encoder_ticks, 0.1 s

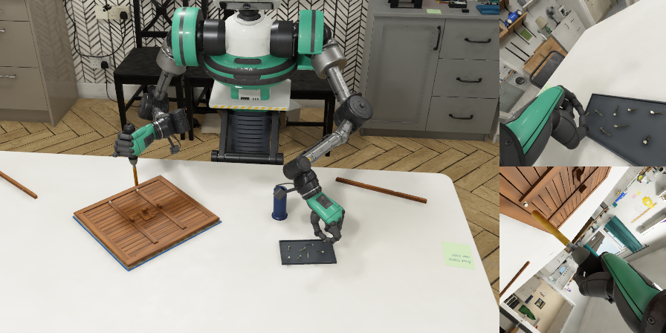R joints 4 27 -18 127 -55 -89 -30, 431 -385 179, -1 -100 -3, 98 -1 -18, 0, tips 36 65 102, 20 37 70, 6 35 70, -9 30 68, -21 28 67. L joints 58 29 -58 74 11 -88 90, 635 267 22, 7 10 -99, -60 -79 -12, 0, tips 18 -39 106, 19 -52 108, 7 -45 63, -10 -42 57, -22 -42 52. Torso joints 231. Base. Camera 1854 163 1027, -84 -8 -53, -9 100 0
2094,2353,1845,3492,1420,1033,1711,0,36,65,102,20,37,70,6,35,70,-9,30,68,-21,28,67,2710,2382,1384,2885,2177,1052,3067,0,18,-39,106,19,-52,108,7,-45,63,-10,-42,57,-22,-42,52,231,0,0,2048

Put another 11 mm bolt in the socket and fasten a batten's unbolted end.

2094,2352,1847,3494,1423,1032,1710,0,34,70,99,19,44,56,6,43,56,-11,40,50,-22,41,48,2710,2383,1384,2885,2177,1052,3067,0,19,-43,104,20,-49,106,7,-45,63,-10,-42,56,-21,-41,52,232,0,0,2048
